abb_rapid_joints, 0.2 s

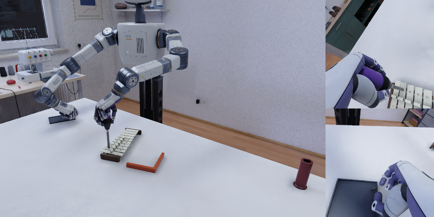R joints 52 32 -63 50 95 -100 -99, 495 -273 15, -28 -15 -95, -47 88 0, 7, tips 17 32 107, 18 63 108, 6 43 75, -10 40 66, -21 39 59. L joints 79 28 -87 56 97 -48 -25, 725 150 168, 1 1 -100, -69 73 0, 27, tips 15 -23 124, 24 -65 125, 7 -65 125, -10 -44 56, -22 -42 51. Torso joints 726. Base. Camera 1510 713 617, -87 -33 -38, -36 93 1
T_ROB_R: MoveAbsJ [52.3,32.0,-62.7,50.5,94.7,-99.5,-99.1], vmax, fine, tool0;
T_ROB_R: g_MoveTo 6.5;
T_ROB_R: Set_thumb [17.4,31.6,106.6];
T_ROB_R: Set_index [18.1,62.9,108.1];
T_ROB_R: Set_middle [6.5,43.3,74.6];
T_ROB_R: Set_ring [-9.6,39.7,65.8];
T_ROB_R: Set_little [-21.3,38.8,59.4];
T_ROB_L: MoveAbsJ [78.8,28.2,-87.1,56.5,97.1,-47.5,-24.8], vmax, fine, tool0;
T_ROB_L: g_MoveTo 27.1;
T_ROB_L: Set_thumb [15.4,-22.7,123.8];
T_ROB_L: Set_index [24.2,-64.7,125.3];
T_ROB_L: Set_middle [6.6,-64.7,125.5];
T_ROB_L: Set_ring [-10.2,-43.6,56.2];
T_ROB_L: Set_little [-21.6,-41.8,50.5];
Set_torso [726.0];
Set_base [0.0,0.0,0.0];

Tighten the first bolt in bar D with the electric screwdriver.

T_ROB_R: MoveAbsJ [52.2,32.1,-62.7,50.7,94.7,-99.5,-99.1], vmax, fine, tool0;
T_ROB_R: g_MoveTo 6.3;
T_ROB_R: Set_thumb [18.1,31.6,106.7];
T_ROB_R: Set_index [18.1,62.4,108.1];
T_ROB_R: Set_middle [6.4,43.3,74.7];
T_ROB_R: Set_ring [-9.7,39.9,65.4];
T_ROB_R: Set_little [-21.2,38.8,59.4];
T_ROB_L: MoveAbsJ [77.6,26.2,-83.1,51.1,102.5,-52.8,-39.5], vmax, fine, tool0;
T_ROB_L: g_MoveTo 11.8;
T_ROB_L: Set_thumb [18.3,-57.6,109.8];
T_ROB_L: Set_index [21.2,-48.9,119.3];
T_ROB_L: Set_middle [6.5,-52.1,120.2];
T_ROB_L: Set_ring [-10.1,-43.5,55.9];
T_ROB_L: Set_little [-21.2,-41.6,51.2];
Set_base [0.0,0.2,0.0];
